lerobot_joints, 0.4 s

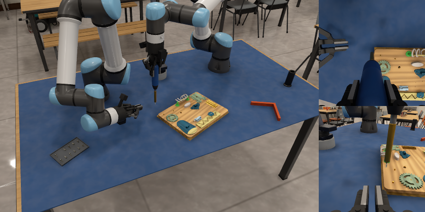R joints -29 16 127 71 52 9, 375 -276 105, -36 90 -26, 92 39 4, 8. L joints 51 23 70 93 90 72, 368 -177 291, 0 0 -100, -35 94 0, 32. Camera 1337 -579 925, -71 31 -63, 40 92 1
{"right_j1.pos": -29.0, "right_j2.pos": 15.9, "right_j3.pos": 126.5, "right_j4.pos": 71.2, "right_j5.pos": 52.5, "right_j6.pos": 9.1, "right_grip.pos": 9, "left_j1.pos": 51.2, "left_j2.pos": 23.1, "left_j3.pos": 70.3, "left_j4.pos": 93.5, "left_j5.pos": 89.8, "left_j6.pos": 71.5, "left_grip.pos": 38}

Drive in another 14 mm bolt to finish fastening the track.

{"right_j1.pos": -28.8, "right_j2.pos": 12.7, "right_j3.pos": 119.1, "right_j4.pos": 69.7, "right_j5.pos": 62.1, "right_j6.pos": 2.3, "right_grip.pos": 11, "left_j1.pos": 43.0, "left_j2.pos": 13.7, "left_j3.pos": 83.4, "left_j4.pos": 97.2, "left_j5.pos": 90.1, "left_j6.pos": 53.2, "left_grip.pos": 0}
